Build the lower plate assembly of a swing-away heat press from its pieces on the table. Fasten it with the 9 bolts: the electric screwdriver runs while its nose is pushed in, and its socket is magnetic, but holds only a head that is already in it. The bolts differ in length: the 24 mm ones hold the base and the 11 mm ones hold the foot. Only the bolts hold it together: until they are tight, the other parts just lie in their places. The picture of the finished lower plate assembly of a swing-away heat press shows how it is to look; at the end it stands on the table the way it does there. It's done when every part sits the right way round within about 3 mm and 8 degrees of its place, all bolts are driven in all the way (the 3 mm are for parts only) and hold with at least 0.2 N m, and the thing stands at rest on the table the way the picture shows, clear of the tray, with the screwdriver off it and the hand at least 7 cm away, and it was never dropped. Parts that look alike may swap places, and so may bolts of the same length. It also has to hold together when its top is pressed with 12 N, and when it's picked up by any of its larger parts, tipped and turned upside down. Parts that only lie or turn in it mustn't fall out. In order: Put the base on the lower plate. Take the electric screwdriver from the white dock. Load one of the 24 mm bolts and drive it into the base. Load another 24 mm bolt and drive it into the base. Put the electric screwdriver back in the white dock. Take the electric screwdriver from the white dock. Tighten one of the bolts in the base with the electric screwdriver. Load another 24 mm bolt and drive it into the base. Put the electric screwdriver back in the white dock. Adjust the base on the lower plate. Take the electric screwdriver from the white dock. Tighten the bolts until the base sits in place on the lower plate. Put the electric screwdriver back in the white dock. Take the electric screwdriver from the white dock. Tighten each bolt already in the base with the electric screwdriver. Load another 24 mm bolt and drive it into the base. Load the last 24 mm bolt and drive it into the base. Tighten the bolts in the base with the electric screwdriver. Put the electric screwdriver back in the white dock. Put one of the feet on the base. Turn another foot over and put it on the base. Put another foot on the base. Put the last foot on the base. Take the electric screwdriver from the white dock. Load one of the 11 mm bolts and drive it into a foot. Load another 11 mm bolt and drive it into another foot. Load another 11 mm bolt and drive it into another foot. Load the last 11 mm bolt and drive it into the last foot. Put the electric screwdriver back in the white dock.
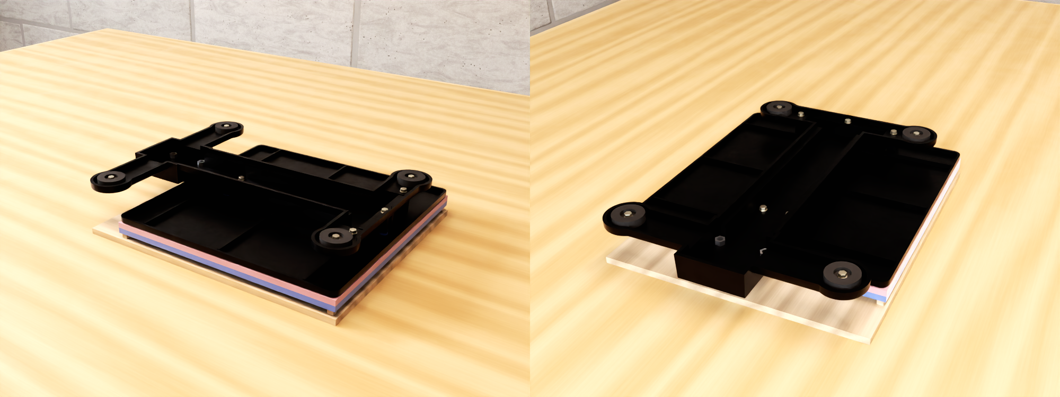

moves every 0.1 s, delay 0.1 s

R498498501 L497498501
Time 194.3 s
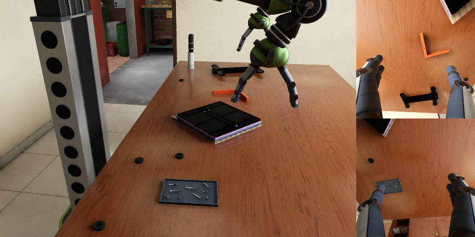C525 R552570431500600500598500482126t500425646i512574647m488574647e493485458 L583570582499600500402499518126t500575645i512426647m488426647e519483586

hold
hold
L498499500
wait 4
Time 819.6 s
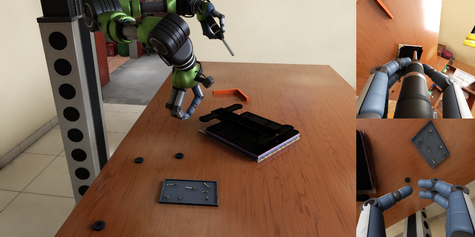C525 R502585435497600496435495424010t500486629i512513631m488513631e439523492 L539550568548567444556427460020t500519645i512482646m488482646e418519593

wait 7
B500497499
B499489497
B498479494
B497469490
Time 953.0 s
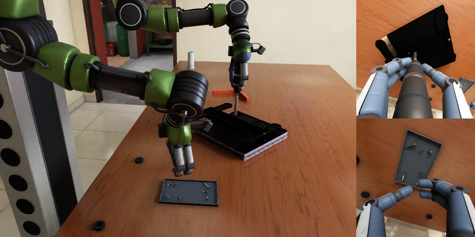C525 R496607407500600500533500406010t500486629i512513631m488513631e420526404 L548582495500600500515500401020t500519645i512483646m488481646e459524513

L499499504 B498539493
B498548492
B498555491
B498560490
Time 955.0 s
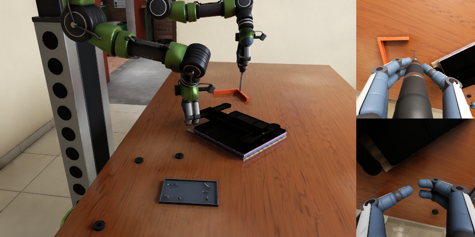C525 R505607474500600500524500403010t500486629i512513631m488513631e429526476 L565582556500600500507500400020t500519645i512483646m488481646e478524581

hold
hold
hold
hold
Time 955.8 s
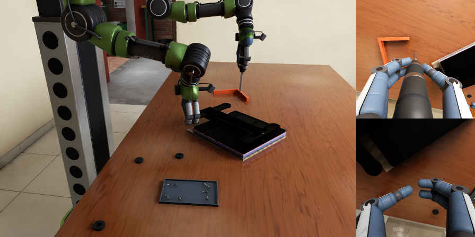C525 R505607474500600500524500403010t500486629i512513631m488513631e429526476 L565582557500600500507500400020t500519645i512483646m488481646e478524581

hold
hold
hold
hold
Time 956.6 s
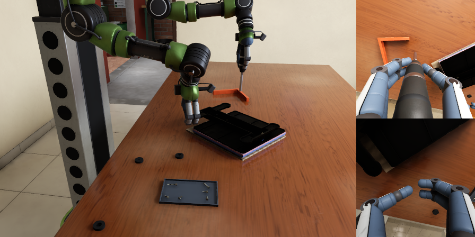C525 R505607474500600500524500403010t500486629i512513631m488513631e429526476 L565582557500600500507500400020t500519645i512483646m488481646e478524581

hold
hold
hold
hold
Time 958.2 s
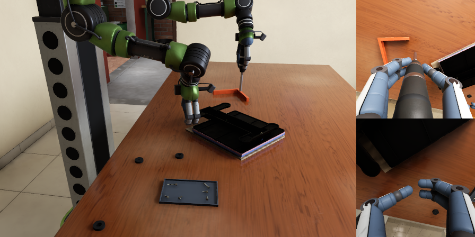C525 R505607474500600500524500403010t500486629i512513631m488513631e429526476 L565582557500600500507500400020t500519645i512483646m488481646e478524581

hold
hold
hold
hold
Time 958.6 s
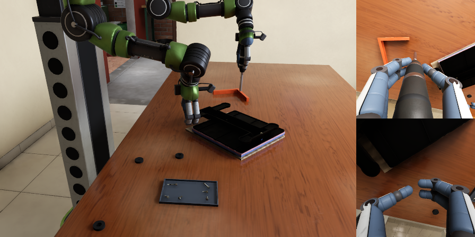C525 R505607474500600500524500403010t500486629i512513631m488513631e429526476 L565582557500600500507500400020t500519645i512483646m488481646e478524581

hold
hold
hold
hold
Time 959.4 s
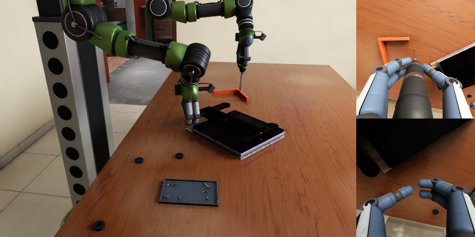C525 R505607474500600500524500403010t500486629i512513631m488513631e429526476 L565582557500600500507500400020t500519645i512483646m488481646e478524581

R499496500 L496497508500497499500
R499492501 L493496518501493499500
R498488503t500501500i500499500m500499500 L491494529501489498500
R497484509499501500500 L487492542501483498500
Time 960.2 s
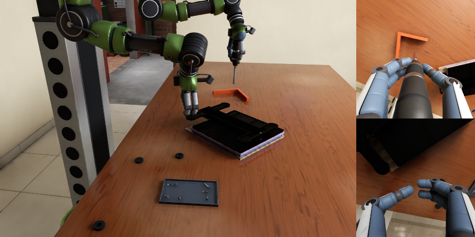C525 R504600481501600497520497402006t500488629i512511630m488511630e423526477 L558579579502600502537501407020t500519645i512483646m488481646e465526584

R490488552498509500500t500501500 L478488569502470499500
R490491550499509500500 L478489569502470499500
R491493544500508500500 L478489569502469499500
R492495534500506500500 L478489569502469500500
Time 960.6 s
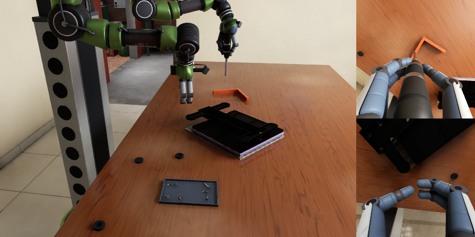C525 R501597496500600495511495401005t500489629i512511630m488511630e418526476 L552576600502600504564502423020t500519645i512483646m488481646e458526584

R494496524501504500500 L478488569502469500500
R496497515501503499500 L479488570502469500500
L479489570502469499500
L478488570502469499500
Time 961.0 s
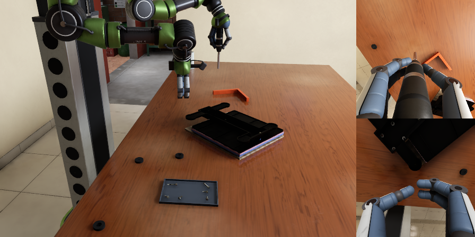C525 R500596502500600495507495400005t500489629i512511630m488511630e417526476 L546573619501600505583502445020t500519645i512483646m488481646e456526583

R499499500500500500500 L478488570501470499500
L478488570501471499500
L478488570501471499500
R499500500 L478488570501472499500
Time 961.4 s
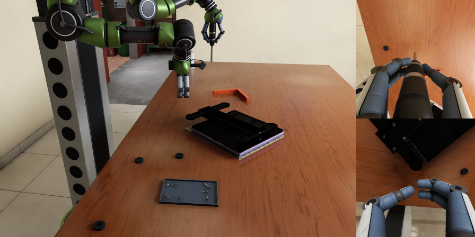C525 R500596503500600495507495400005t500489629i512511630m488511630e416526475 L539569643500600506598501478020t500519645i512483646m488481646e459526585

L478488571501472499500
L478488571501473499500
L477488571500474499500
L478487571500475499500
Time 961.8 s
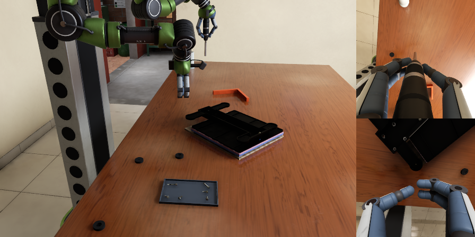C525 R500596503500600495507495400005t500489629i512511630m488511630e416526475 L533567662500600506600500504020t500519645i512483646m488481646e463526590

L478487571500476499500
L478487570500477499500
L478487569499478499500
L478488568498479499500
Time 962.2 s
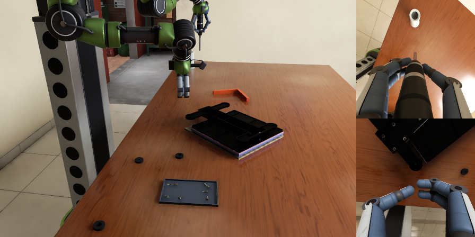C525 R500596503500600495507495400005t500489629i512511630m488511630e416526475 L526563687499600505595499532020t500519645i512483646m488481646e468523604

L479489566498480499500
L481493559498482500500
L484498550498485500500
L488504537498489500500
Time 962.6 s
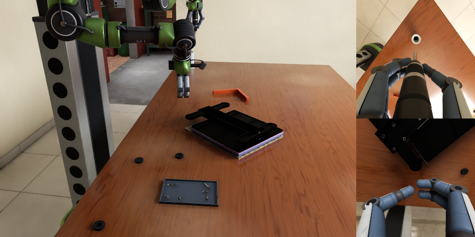C525 R500596503500600495507495400005t500489629i512511630m488511630e416526475 L520562706499600501586500550020t500519645i512483646m488481646e471519618

L492507525499493500500
L495508513500496500500
L497507505
L498505501
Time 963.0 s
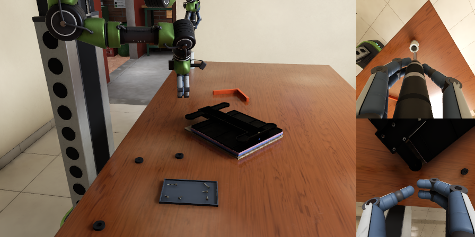C525 R500596503500600495507495400005t500489629i512511630m488511630e416526475 L518565712499600500583501556020t500519645i512483646m488481646e472516623

hold
hold
hold
hold
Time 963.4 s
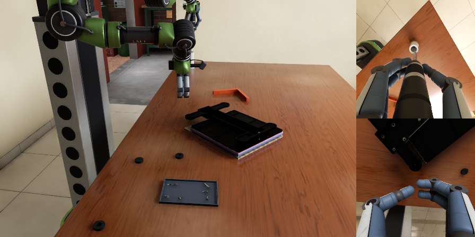C525 R500596503500600495507495400005t500489629i512511630m488511630e416526475 L518566712499600500583501556020t500519645i512483646m488481646e472517622

hold
hold
hold
hold
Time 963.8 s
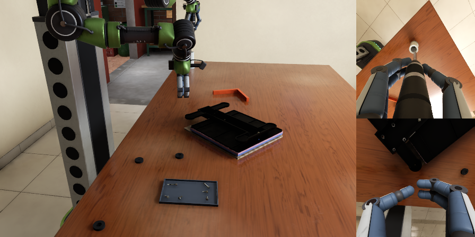C525 R500596503500600495507495400005t500489629i512511630m488511630e416526475 L518566712499600500583501556020t500519645i512483646m488481646e472517622

hold
hold
hold
hold
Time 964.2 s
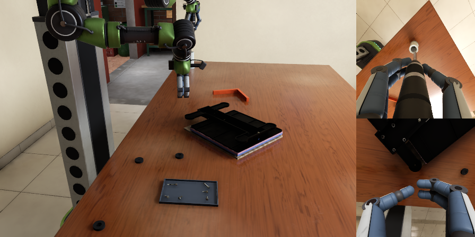C525 R500596503500600495507495400005t500489629i512511630m488511630e416526475 L518566712499600500583501556020t500519645i512483646m488481646e472517622

hold
hold
hold
hold
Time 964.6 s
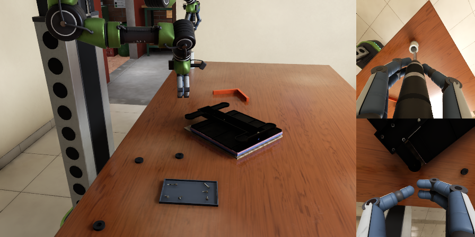C525 R500596503500600495507495400005t500489629i512511630m488511630e416526475 L518566712499600500583501556020t500519645i512483646m488481646e472517622

hold
hold
hold
hold
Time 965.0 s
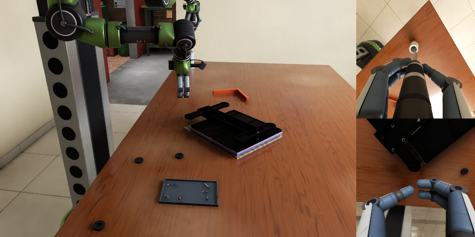C525 R500596503500600495507495400005t500489629i512511630m488511630e416526475 L518566712499600500583501556020t500519645i512483646m488481646e472517622

hold
hold
hold
hold
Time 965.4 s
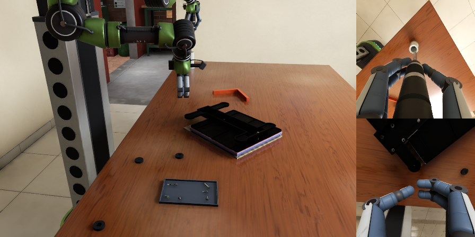C525 R500596503500600495507495400005t500489629i512511630m488511630e416526475 L518566712499600500583501556020t500519645i512483646m488481646e472517622

hold
hold
hold
hold
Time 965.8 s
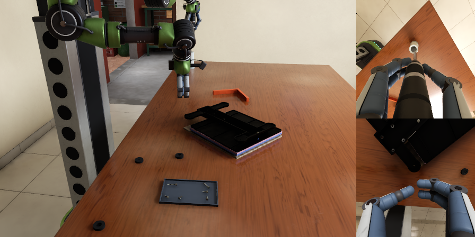C525 R500596503500600495507495400005t500489629i512511630m488511630e416526475 L518566712499600500583501556020t500519645i512483646m488481646e472517622

hold
hold
L498499499
L497500499
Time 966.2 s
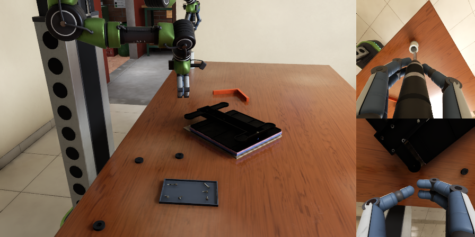C525 R500596503500600495507495400005t500489629i512511630m488511630e416526475 L518566712499600500583501556020t500519645i512483646m488481646e472517622

L496503500
L495506500
L495511499
L495515499
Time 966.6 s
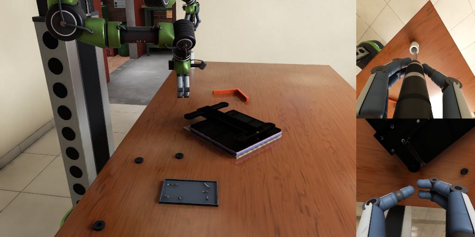C525 R500596503500600495507495400005t500489629i512511630m488511630e416526475 L517568713499600500583501556020t500519645i512483646m488481646e472517622

L495520499
L496525499
L497528499
L498531499
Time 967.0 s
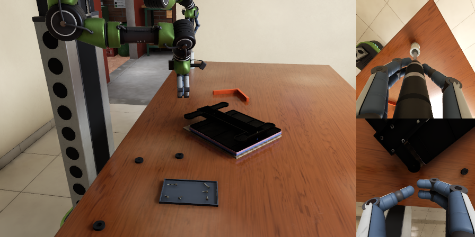C525 R500596503500600495507495400005t500489629i512511630m488511630e416526475 L516575712499600500583501556020t500519645i512483646m488481646e471517622

L499532499
L500532499
L500529499
L500525499
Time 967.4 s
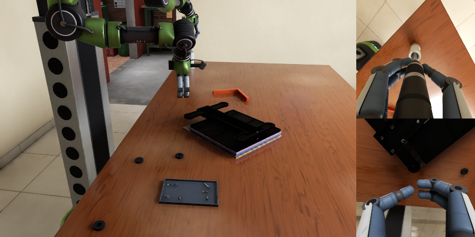C525 R500596503500600495507495400005t500489629i512511630m488511630e416526475 L516586712499600500583501556020t500519645i512484646m488481646e472516623

L499518499
L498512499
hold
hold
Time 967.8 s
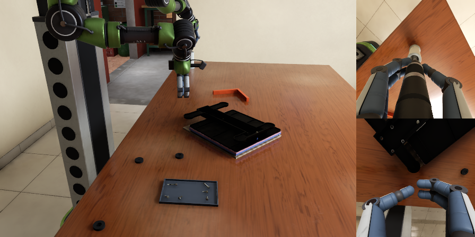C525 R500596503500600495507495400005t500489629i512511630m488511630e416526475 L516591712499600500583501556020t500519645i512484646m488481646e472516624

hold
hold
hold
hold
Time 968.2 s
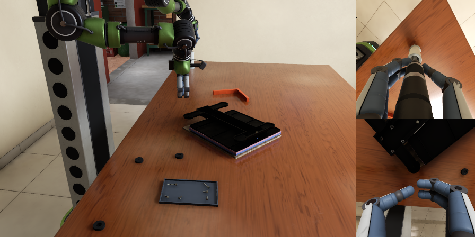C525 R500596503500600495507495400005t500489629i512511630m488511630e416526475 L516592713499600500583500556020t500519645i512484646m488481646e472516624

hold
hold
hold
hold
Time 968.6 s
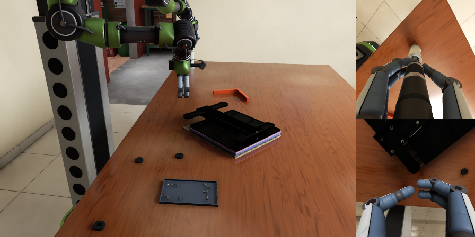C525 R500596503500600495507495400005t500489629i512511630m488511630e416526475 L516592712499600500583501556020t500519645i512484646m488481646e472516624

hold
hold
L499499499
L500500499
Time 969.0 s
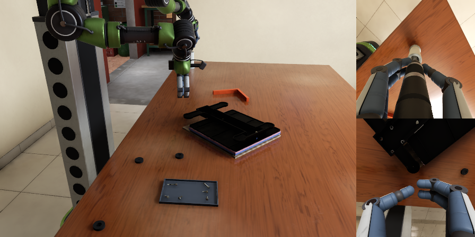C525 R500596503500600495507495400005t500489629i512511630m488511630e416526475 L516592712499600500583501556020t500519645i512484646m488481646e472516624

L499502500
L499502500
L499503499
L499503499
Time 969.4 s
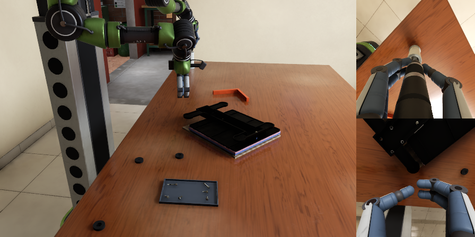C525 R500596503500600495507495400005t500489629i512511630m488511630e416526475 L516593713499600500583501556020t500519645i512484646m488481646e472516624

L499503499
L499503499
L499503499
L499503500
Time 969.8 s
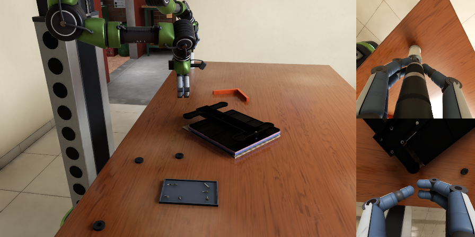C525 R500596503500600495507495400005t500489629i512511630m488511630e416526475 L516595712499600500583501556020t500519645i512484646m488481646e472515625

L499503500
L499498499
hold
hold
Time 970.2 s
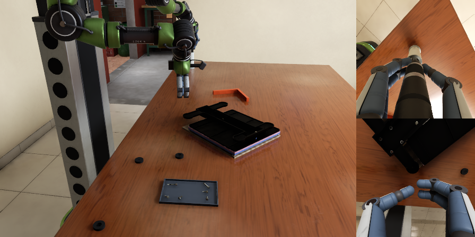C525 R500596503500600495507495400005t500489629i512511630m488511630e416526475 L516595712499600500583500556020t500519645i512484646m488481646e473515625

hold
hold
hold
hold
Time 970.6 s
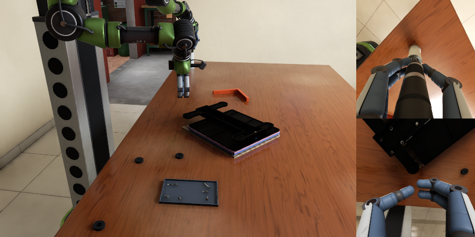C525 R500596503500600495507495400005t500489629i512511630m488511630e416526475 L516595712499600500583501556020t500519645i512484646m488481646e472515625

hold
hold
hold
hold
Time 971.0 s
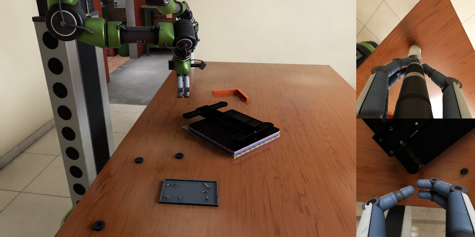C525 R500596503500600495507495400005t500489629i512511630m488511630e416526475 L516595712499600500583501556020t500519645i512484646m488481646e472515625

hold
L499499500
L499500500
L499501500
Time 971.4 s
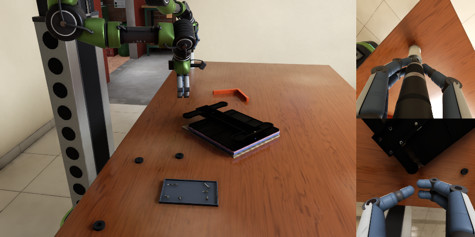C525 R500596503500600495507495400005t500489629i512511630m488511630e416526475 L516595713499600500583500556020t500519645i512484646m488481646e473515625

L499503499
L499505499
L499506499
L499498500
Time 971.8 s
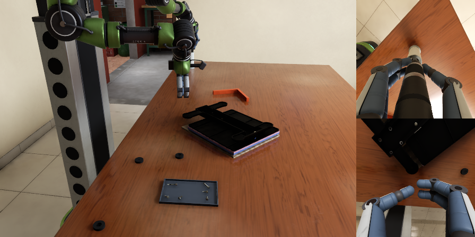C525 R500596503501600495507495400005t500489629i512511630m488511630e416526475 L516595713500600501583500556020t500519645i512484646m488481646e473515625

hold
hold
hold
L499499499
